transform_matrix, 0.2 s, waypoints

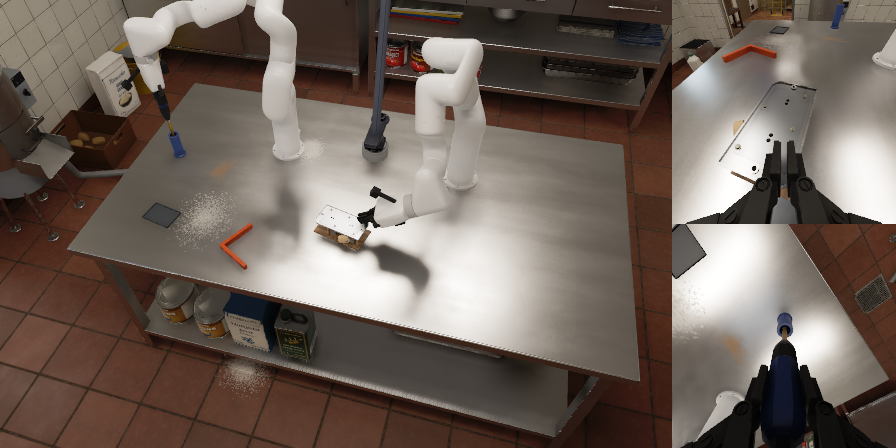R 185 -739 1036, 1 0 -100, -65 -76 0, 32. L 393 64 840, 10 -88 -47, -99 -11 0, 6. Camera 1519 353 2156, -62 -22 -76, -28 96 -4
right matrix: 0.757 -0.654 0.006 0.185 -0.654 -0.757 -0.002 -0.739 0.006 -0.002 -1.000 1.036; gripper: 0.032
left matrix: 0.047 -0.994 0.096 0.393 -0.464 -0.107 -0.880 0.064 0.885 -0.003 -0.466 0.840; gripper: 0.006

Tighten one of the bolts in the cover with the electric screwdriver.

right matrix: 0.757 -0.654 0.005 0.199 -0.654 -0.757 -0.001 -0.734 0.004 -0.003 -1.000 1.058; gripper: 0.001
left matrix: 0.048 -0.994 0.095 0.392 -0.466 -0.106 -0.878 0.064 0.883 -0.002 -0.468 0.839; gripper: 0.008
